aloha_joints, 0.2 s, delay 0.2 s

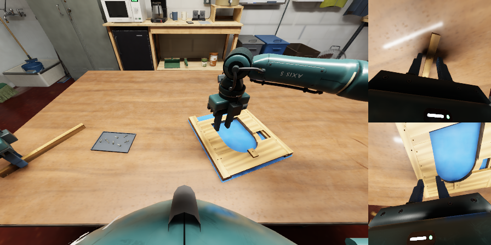R joints 97 36 -94 103 -83 90 47, 443 -131 112, -3 -1 -100, 33 -94 0, 31. L joints 62 90 -73 87 -89 79 -37, 361 574 21, 0 0 -100, 55 83 0, 36. Torso joints 275. Base. Head 0 44. Camera 112 0 447, 72 0 -69, 0 -100 0
[1.079, 1.574, -1.272, 1.520, -1.561, 1.376, -0.639, 0.33, 1.699, 0.634, -1.639, 1.800, -1.453, 1.576, 0.824, 0.28, 0.275, 0.000, 0.000, 0.000, 0.001, 0.767]

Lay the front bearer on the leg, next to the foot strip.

[1.078, 1.574, -1.272, 1.521, -1.561, 1.374, -0.638, 0.25, 1.699, 0.634, -1.639, 1.800, -1.453, 1.576, 0.825, 0.28, 0.275, 0.000, 0.000, 0.000, 0.002, 0.767]
